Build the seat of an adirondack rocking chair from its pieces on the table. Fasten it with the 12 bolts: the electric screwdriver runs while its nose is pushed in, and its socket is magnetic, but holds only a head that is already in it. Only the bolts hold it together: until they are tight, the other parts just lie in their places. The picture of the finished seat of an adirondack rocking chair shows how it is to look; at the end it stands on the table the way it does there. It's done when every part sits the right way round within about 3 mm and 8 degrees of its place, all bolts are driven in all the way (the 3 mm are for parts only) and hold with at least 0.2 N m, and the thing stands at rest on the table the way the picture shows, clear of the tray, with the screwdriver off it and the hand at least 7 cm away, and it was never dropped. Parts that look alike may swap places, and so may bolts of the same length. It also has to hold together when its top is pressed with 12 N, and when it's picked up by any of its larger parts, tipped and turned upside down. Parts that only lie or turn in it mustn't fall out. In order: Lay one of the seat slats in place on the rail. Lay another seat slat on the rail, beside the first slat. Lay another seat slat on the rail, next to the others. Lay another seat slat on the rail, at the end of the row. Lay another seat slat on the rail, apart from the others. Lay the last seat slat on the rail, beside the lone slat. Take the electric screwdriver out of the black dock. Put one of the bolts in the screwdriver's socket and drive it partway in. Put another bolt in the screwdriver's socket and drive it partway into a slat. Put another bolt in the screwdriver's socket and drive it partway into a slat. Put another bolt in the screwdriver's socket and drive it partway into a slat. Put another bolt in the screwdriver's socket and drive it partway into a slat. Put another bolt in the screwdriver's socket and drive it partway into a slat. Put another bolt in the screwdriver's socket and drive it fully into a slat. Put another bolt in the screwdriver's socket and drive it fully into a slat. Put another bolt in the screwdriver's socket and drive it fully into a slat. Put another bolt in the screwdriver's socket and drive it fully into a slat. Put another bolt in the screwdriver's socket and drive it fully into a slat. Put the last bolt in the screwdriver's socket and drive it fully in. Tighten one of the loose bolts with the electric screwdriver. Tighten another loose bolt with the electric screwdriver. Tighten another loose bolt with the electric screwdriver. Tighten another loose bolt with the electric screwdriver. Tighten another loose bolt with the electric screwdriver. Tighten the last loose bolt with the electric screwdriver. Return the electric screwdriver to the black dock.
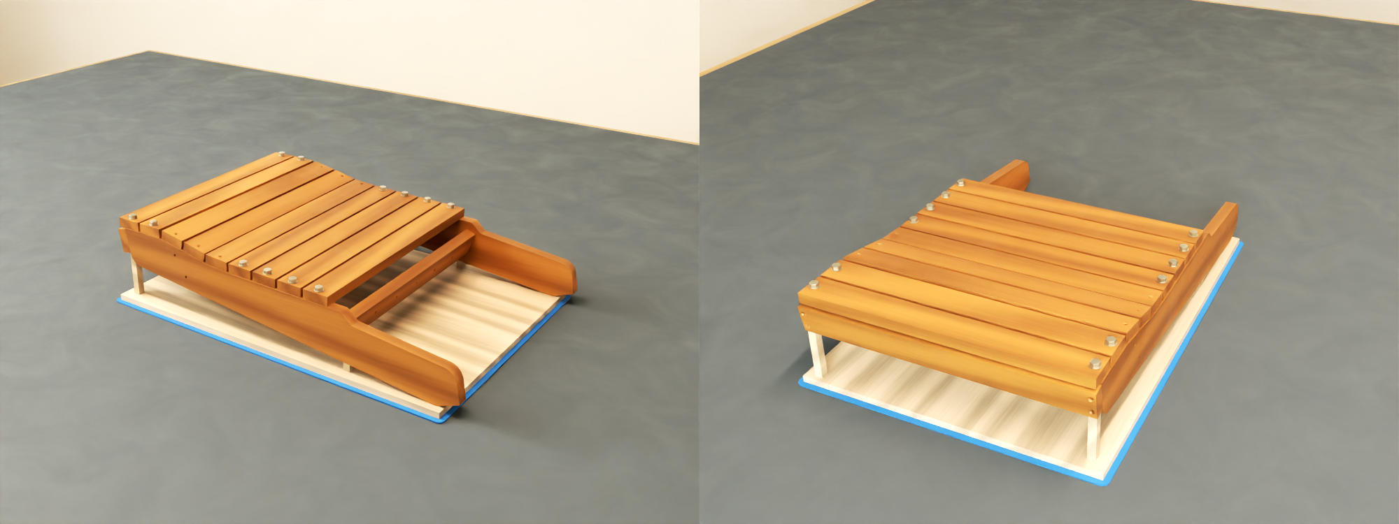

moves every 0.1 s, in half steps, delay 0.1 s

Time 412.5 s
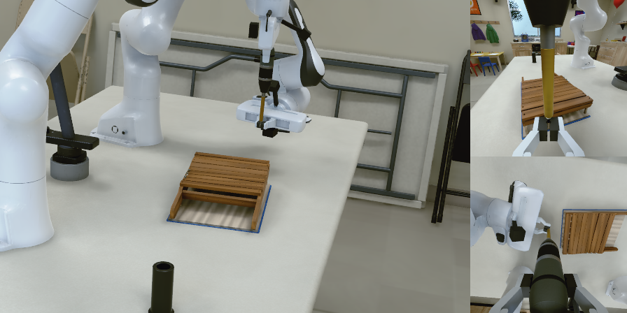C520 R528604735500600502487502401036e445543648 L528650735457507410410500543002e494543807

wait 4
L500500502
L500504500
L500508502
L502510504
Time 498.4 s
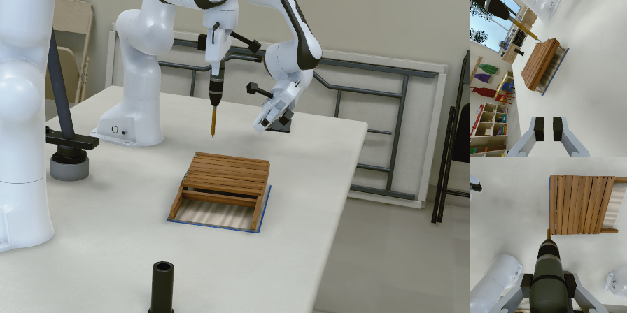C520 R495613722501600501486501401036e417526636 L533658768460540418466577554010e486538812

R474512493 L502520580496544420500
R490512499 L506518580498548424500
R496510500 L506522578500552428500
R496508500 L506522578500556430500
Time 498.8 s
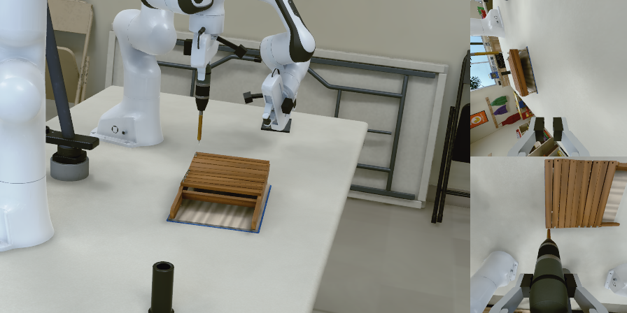C520 R488616721501600501486501401036e413524635 L534662785465560428534580550010e481535814

L506522578500560432500
L506522578503562436500
L506522576505566440500
L506520576507568442500
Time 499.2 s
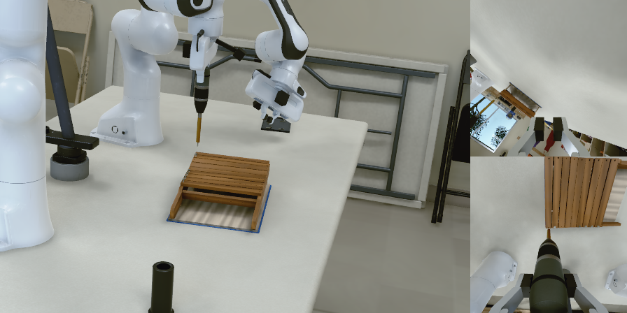C520 R487617721500600501487501401036e413524636 L536667802472577442586547521010e478533816

L508520578507570446500
L508520580509574449500
L506522580512576453500
L504520580514578457500
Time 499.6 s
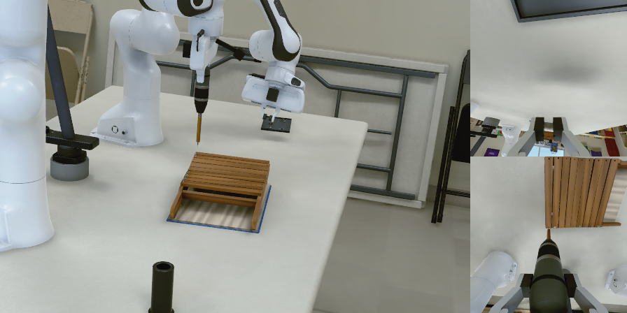C520 R487617721500600501486501401036e413524636 L538671820480589459595507470010e476533818

L504520580516580461500
L506520580518580465500
L506520576518580469500
L506520572521578475500
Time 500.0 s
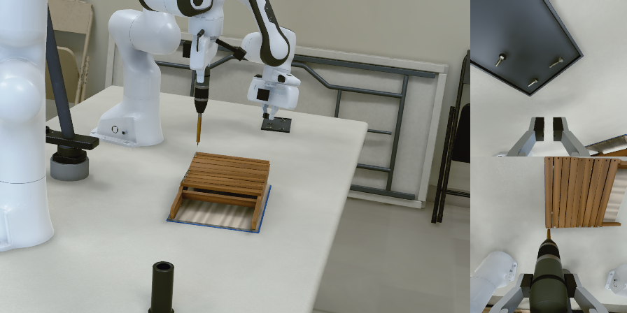C520 R487617721501600501486501401036e413524636 L539675837490597479560489420010e475535823

L505516562519566481500
L502512548515552487500
L504508536512536491500
L503506522508524494500
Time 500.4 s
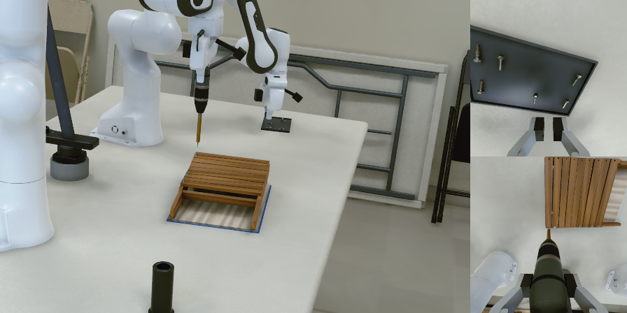C520 R487617721501600501486501401036e413524636 L540678851498600495511495401010e475537828

L503504514506514496500
L501502510504508498500
L500502504
hold
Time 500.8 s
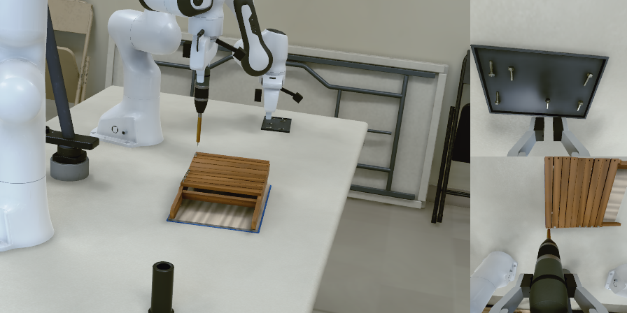C520 R487617721501600501486501401036e413524636 L540679854501600500497500400010e476538829

hold
hold
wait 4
R500502502
R498508502
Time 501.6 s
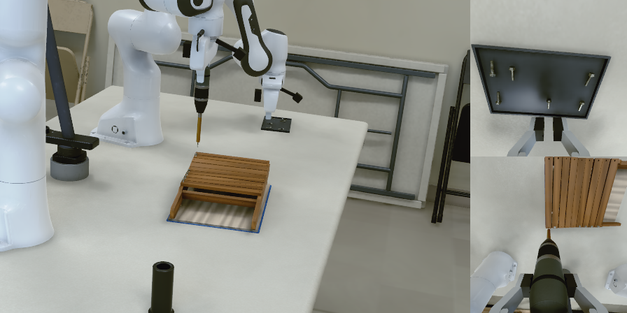C520 R487617721501600501486501401036e413524636 L540679855501600500497500400010e476538829

R498514500
R498514500
R500510500
R500506500
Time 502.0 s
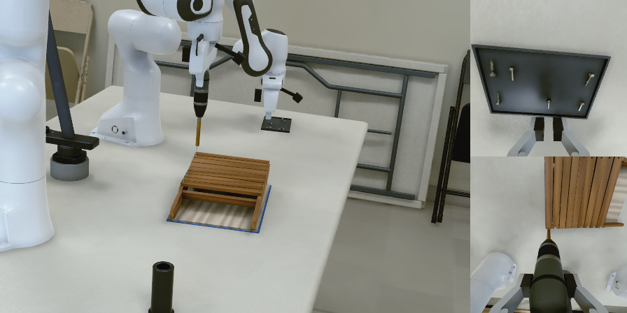C520 R487620721500600501486501401036e414525636 L540679855501600500497500400010e476538829

R500504500
R500504500
R500504500
R500502500
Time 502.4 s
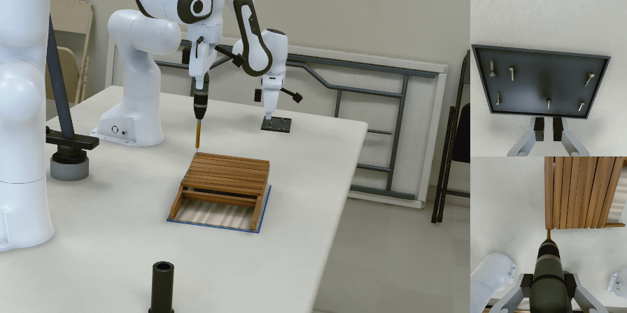C520 R487621721500600501486501401036e415525636 L540679855501600500497500400010e476538829

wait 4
R502502500
R504500498
R506500498
R504500502
